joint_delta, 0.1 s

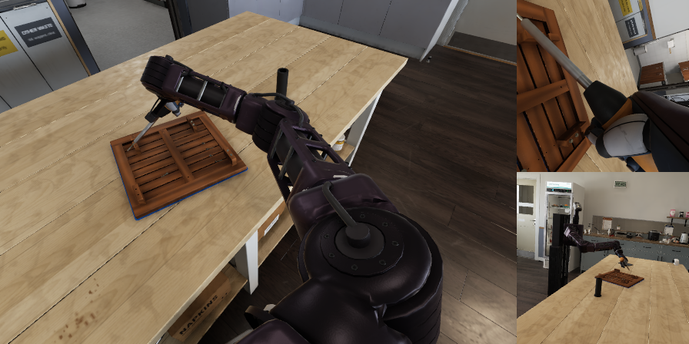R joints 64 44 -52 72 30 -77 16, 631 -377 875, -7 -46 -89, 100 -9 -3, 0, tips 31 50 88, 17 31 69, 5 25 65, -7 21 62, -18 23 63. Torso joints 583. Base. Head -51 50. Camera 100 -63 1300, 41 -50 -77, -77 -63 0

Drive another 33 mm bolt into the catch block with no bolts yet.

R527486470513444496471500t498511493i501507473m499513481r498514480l499510473 B500500500
